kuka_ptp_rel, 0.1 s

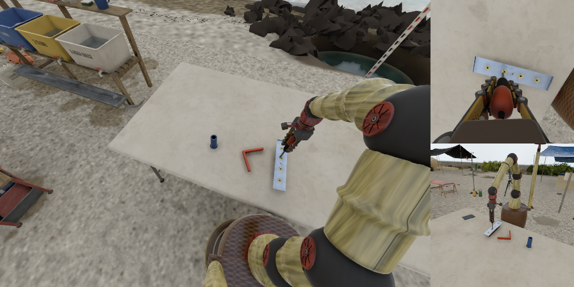R joints 11 4 30 101 1 44 67, 521 -95 169, 2 1 -100, -98 -18 -2, 31. Torso joints 157. Base. Camera 42 202 874, 52 8 -85, 16 -99 0

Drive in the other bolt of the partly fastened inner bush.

PTP_REL {A1 -0.03, A2 0.04, A3 0.03, A4 -0.01, A5 0.00, A6 -0.05, A7 0.04}
GRIP(14.8)
